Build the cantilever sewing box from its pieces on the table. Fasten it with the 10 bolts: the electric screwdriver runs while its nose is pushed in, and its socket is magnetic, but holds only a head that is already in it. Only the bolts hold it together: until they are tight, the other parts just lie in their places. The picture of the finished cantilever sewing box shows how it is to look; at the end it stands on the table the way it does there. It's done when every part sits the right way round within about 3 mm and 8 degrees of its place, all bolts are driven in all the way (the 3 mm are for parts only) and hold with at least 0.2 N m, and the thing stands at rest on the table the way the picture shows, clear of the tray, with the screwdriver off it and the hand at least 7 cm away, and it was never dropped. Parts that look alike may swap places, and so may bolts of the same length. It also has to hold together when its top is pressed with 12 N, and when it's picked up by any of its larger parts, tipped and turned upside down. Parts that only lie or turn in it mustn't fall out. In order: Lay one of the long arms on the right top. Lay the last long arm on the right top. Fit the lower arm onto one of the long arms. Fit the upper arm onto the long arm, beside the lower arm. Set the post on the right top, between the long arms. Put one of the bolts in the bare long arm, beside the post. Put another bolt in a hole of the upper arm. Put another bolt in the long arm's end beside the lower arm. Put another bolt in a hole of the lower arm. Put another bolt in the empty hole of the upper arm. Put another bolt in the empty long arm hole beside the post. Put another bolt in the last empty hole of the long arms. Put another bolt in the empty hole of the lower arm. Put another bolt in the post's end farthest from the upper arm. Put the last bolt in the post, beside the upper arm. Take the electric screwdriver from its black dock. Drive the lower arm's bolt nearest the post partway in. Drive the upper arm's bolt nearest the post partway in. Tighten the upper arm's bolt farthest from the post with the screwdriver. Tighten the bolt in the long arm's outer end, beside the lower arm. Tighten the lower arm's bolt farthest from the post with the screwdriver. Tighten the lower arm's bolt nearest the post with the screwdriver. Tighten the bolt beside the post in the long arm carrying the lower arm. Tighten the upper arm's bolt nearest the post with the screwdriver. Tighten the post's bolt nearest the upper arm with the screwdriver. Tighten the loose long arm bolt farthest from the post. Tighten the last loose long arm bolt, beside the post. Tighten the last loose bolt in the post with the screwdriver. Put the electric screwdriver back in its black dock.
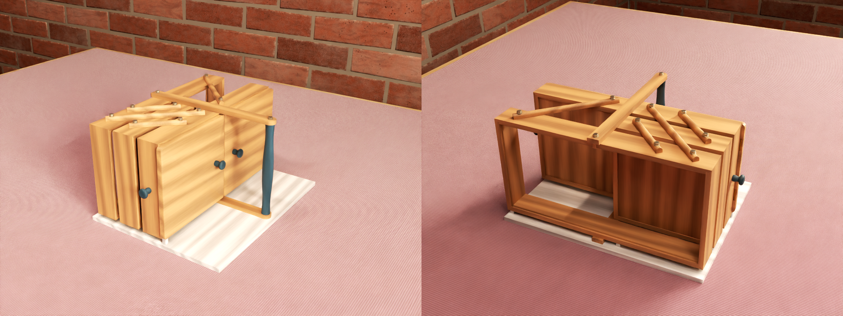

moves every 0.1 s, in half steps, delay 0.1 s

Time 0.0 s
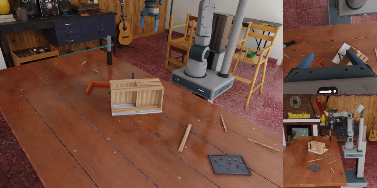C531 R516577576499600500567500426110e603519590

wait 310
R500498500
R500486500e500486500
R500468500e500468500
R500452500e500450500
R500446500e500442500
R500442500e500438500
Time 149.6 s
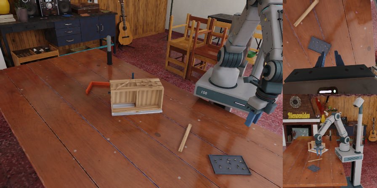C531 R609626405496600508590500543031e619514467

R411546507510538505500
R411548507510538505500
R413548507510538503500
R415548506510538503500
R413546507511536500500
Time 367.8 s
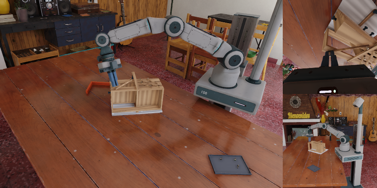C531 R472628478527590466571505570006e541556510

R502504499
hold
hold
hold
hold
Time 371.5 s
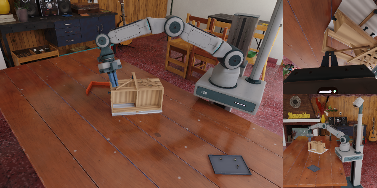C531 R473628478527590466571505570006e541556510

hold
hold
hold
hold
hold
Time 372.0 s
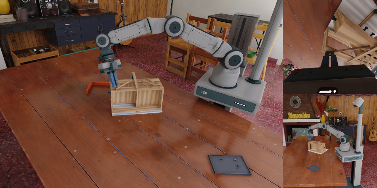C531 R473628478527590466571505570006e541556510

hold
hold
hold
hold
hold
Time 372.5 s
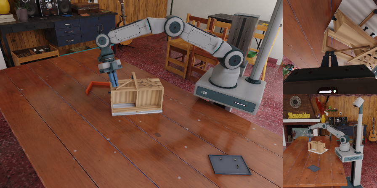C531 R473628478527590466571505570006e541556510

hold
hold
hold
hold
hold
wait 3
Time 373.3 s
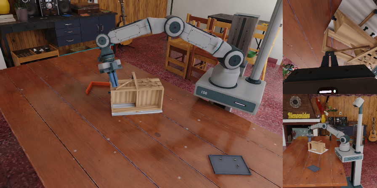C531 R473628478527590466571505570006e541556510

hold
hold
hold
hold
hold
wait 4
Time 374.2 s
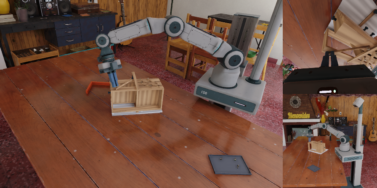C531 R473628478527590466571505570006e541556510

hold
hold
hold
hold
hold
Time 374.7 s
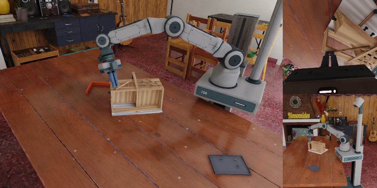C531 R473628478527590466571505570006e541556510

hold
hold
hold
hold
hold
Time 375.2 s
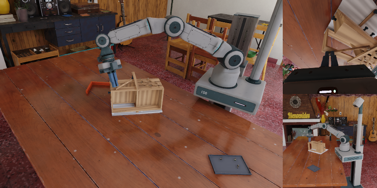C531 R473628478527590466571505570006e541556510

hold
hold
hold
hold
hold
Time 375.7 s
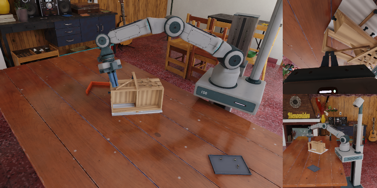C531 R473628478527590466571505570006e541556510

hold
hold
hold
hold
hold
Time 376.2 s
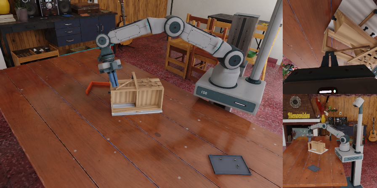C531 R473628478527590466571505570006e541556510

hold
hold
hold
hold
hold
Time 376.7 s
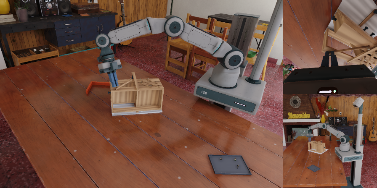C531 R473628478527590466571505570006e541556510

hold
hold
hold
hold
hold
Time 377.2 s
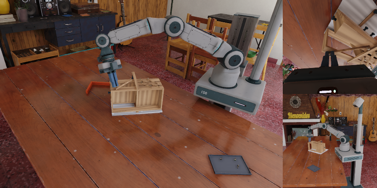C531 R473628478527590466571505570006e541556510

hold
hold
hold
hold
hold
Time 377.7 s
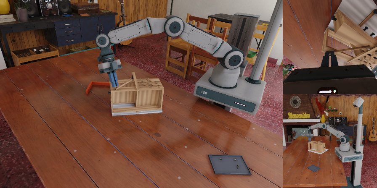C531 R473628478527590466571505570006e541556510

hold
hold
hold
hold
hold
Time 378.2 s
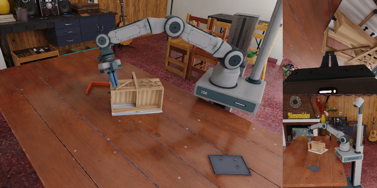C531 R473628478527590466571505570006e541556510

hold
hold
hold
hold
hold
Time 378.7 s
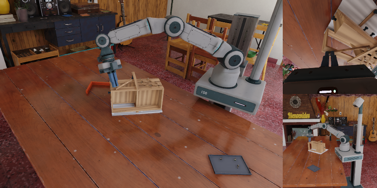C531 R473628478527590466571505570006e541556510

hold
hold
hold
hold
hold
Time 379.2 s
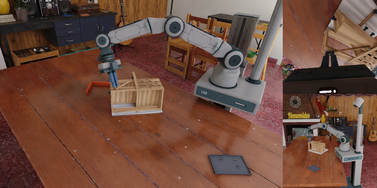C531 R473628478527590466571505570006e541556510

hold
hold
hold
R500502500
R500504500
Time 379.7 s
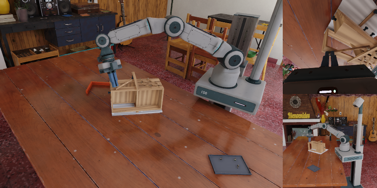C531 R473628478527590466571505570006e541556510

R500506500
R500504500500500500505
hold
hold
R500488500
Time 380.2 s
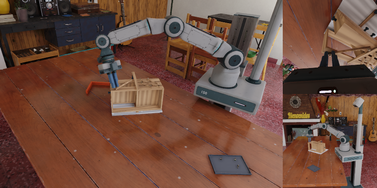C531 R473629478527590466571505570011e541556510

R500474500500498500500
R509460497500488500500
R522456490500476500500
R545468479500466500500
R567488469500462500500
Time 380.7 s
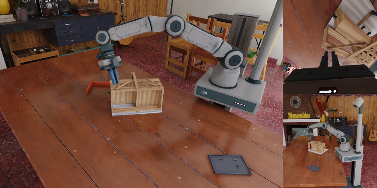C531 R475621477530590469563505577011e543552508

R580502462500462500500
R580506457500462500500
R582512457503460501500
R584518456501460502500
R588522455501460502500
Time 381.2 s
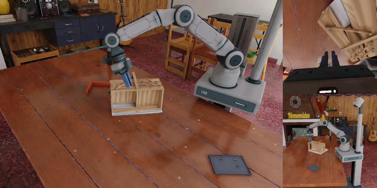C531 R495623467539591482533504594011e552539502

R588526456500462500500e532468467
R588528456501462502500
R587530459501462502500
R587528459501460502500
R588530456500462504500
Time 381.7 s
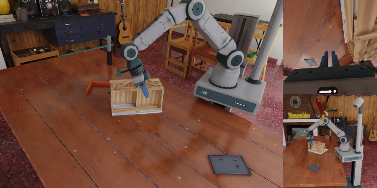C531 R518630456541591496500505600011e560532495

R587530453499462509500
R587528453498464511500
R583528452496466517500
R579526454494468519500
R579524456491470522500
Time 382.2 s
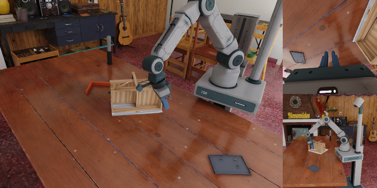C531 R540638444531595506467505594011e570525488

R579526454489470523500
R579526454488472524500
R576528452488474524500
R572526454484476525500
R572524454482478526500
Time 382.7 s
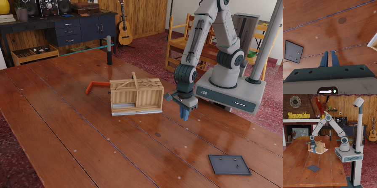C531 R559645433509600502444504583011e583519481

R571522455481480529500
R568520453480480527500
R561520456479482525500
R553520463480486520500
R549518467481488518500
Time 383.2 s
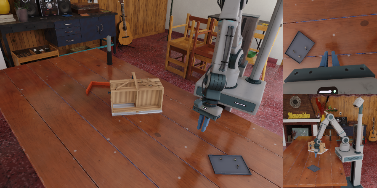C531 R576650421488598484430503571011e601516470

R548516467483488517500
R544514469483488517500
R546512468481490518500e629524446
R548514463478490521500
R551514460475490524500
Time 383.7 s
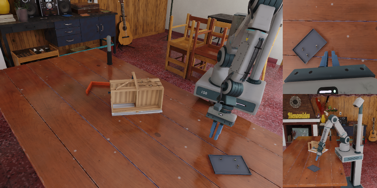C531 R588654413477591467423503564011e631521456

R554512456471488526500
R555510458469490526500
R557512459469490524500
R559514459470490524500
R556512462470490522500e620590502
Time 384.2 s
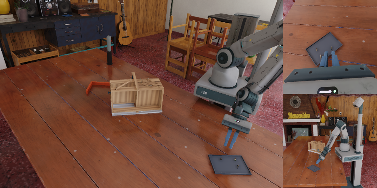C531 R602657402463573443417501556011e669540450

R549512467473492519500
R535514479481494511500
R521516488489496506500
R507510495
R502504499498500501500
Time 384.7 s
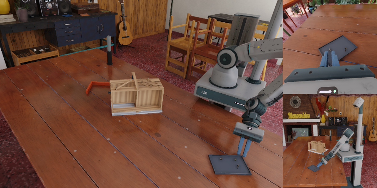C531 R611661396459558430414501551011e684555451

hold
hold
hold
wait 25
R497502497
R494506489500498500500
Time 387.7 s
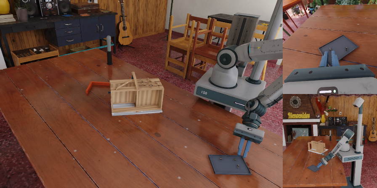C531 R611661396459558429414501551011e684555451

R489514481500494500500
R481520473500492500500
R481522473500494500500
R486518480
R494512489500498500500
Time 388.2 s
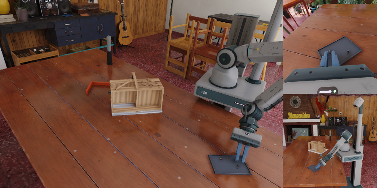C531 R608665390462558428412501547011e680560444

R495508493
R495506493
R495504493
R495504493500500500497
R497504497500500500497
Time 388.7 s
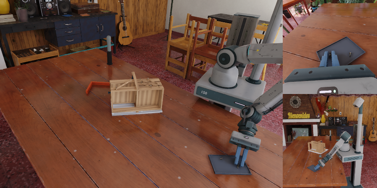C531 R607667389462557427411501546011e679562443

R500504500500500500497
R502504499500500500497
hold
hold
hold
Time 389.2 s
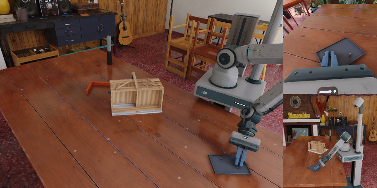C531 R606667388462557427412501547006e680562443

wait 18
R500502500
R500488500502500499500
R498474501504504499504
R493460505507516495500
R485460512511526494500
R470466524512534491500
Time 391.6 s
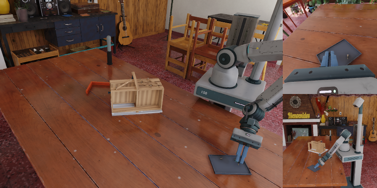C531 R605660389457561434416501555006e678553447

R458478535514536491500
R450482542513538489500
R448484543513536489500
R448484543510536488500
R447484541510536488500
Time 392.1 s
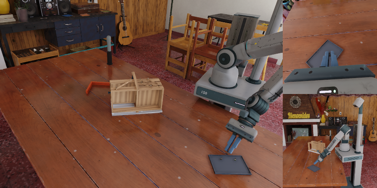C531 R593655399446572456438501578006e672543450

R450482542510538486500
R453480541510538486500
R453482541508536486500
R456484542507536485500
R457484544505536485500
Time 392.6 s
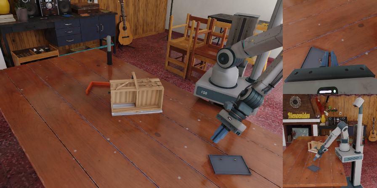C531 R581651410445581480466500594006e661535450

R458482548504536483500
R461482549504536483500e458478503
R465482549503536484500
R465484549503536484500
R464484547500536483500
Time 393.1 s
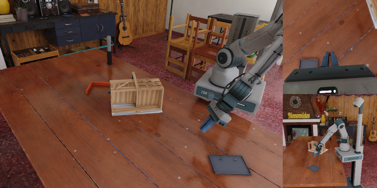C531 R572646422454589499497500600006e650529451

R462482546500536483500
R464482547498536484500
R466482547498536484500
R464482547496536484500
R466480547496536484500e457486510
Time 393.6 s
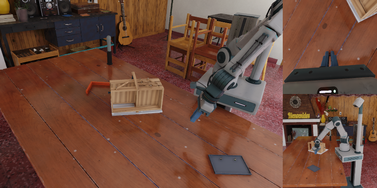C531 R562642434469595509529500596006e637524454

R469478548494536485500
R471478547494536485500
R469478548493536486500
R470478545493536486500
R470478545491536486500
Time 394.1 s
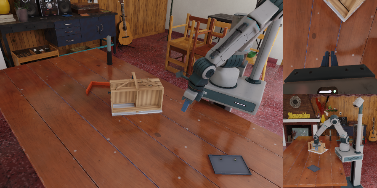C531 R554636446485598511557499582006e626520458

R470478545489536487500e461488521
R471476547489536487500
R475476548489536489500
R477476547488536490500
R478478549488536490500
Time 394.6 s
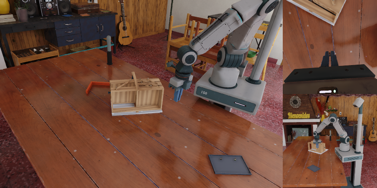C531 R548630458498600504580499560006e616516465

R478476549486536492500
R477476547486536492500e474488527
R477476547485536493500
R475478548485536493500
R474480550485536495500
